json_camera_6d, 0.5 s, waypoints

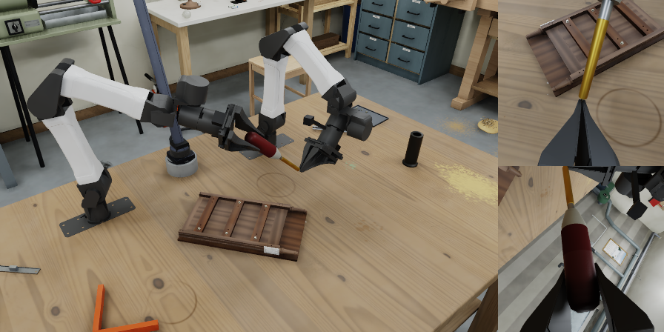R 22 -59 1036, 96 29 -3, 29 -92 25, 35. L 148 6 1166, -47 88 -2, -60 -30 74, 2. Camera 782, -2 -82 -58
{"right": {"position": [0.022, -0.059, 1.036], "rotation": [-0.046, 0.246, 0.968, 0.288, -0.925, 0.249], "gripper": 0.035}, "left": {"position": [0.148, 0.006, 1.166], "rotation": [-0.649, -0.357, -0.672, -0.602, -0.300, 0.740], "gripper": 0.002}}

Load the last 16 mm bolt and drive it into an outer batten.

{"right": {"position": [0.022, -0.059, 1.036], "rotation": [-0.045, 0.245, 0.968, 0.288, -0.925, 0.248], "gripper": 0.030}, "left": {"position": [0.148, 0.006, 1.166], "rotation": [-0.647, -0.356, -0.674, -0.613, -0.283, 0.738], "gripper": 0.017}}
